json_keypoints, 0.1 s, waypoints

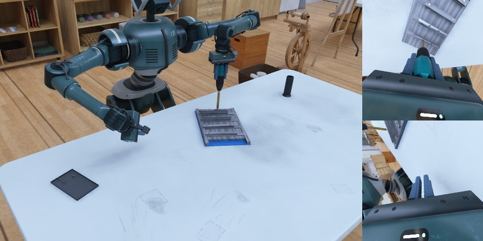R 386 -286 866, -33 69 -64, 49 -46 -74, 8. L 332 182 968, 1 0 -100, -34 -94 0, 33. Base. Camera 1356 -873 1575, -67 54 -50, 62 79 3
{"right": {"points": [425.7, -369.6, 943.1, 379.5, -280.1, 876.4, 393.0, -292.8, 855.7]}, "left": {"points": [331.0, 182.4, 1088.3, 322.4, 156.9, 968.3, 340.8, 207.1, 968.2]}, "base": [0.0, 0.0, 0.000]}

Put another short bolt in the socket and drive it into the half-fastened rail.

{"right": {"points": [419.0, -404.8, 948.0, 379.3, -319.0, 872.6, 387.0, -338.1, 852.4]}, "left": {"points": [331.1, 182.6, 1089.8, 327.9, 172.4, 969.8, 335.1, 191.4, 969.8]}, "base": [0.3, -0.3, 0.000]}
